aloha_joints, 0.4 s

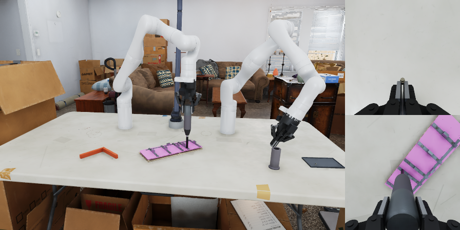R joints 61 35 13 73 -8 73 -62, 382 103 228, 0 0 -100, -26 -97 0, 37. L joints -45 42 -2 97 -20 62 -134, 411 523 85, -1 -46 -89, -18 88 -45, 2. Camera 1583 190 542, -95 -13 -28, -13 99 0
[-0.788, 0.736, -0.041, 1.701, -0.353, 1.075, -2.335, 0.02, 1.057, 0.609, 0.230, 1.276, -0.135, 1.274, -1.090, 0.43]

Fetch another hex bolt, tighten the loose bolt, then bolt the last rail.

[-0.753, 0.746, -0.046, 1.876, -0.537, 1.082, -2.589, 0.00, 1.057, 0.611, 0.228, 1.285, -0.138, 1.263, -1.088, 0.00]
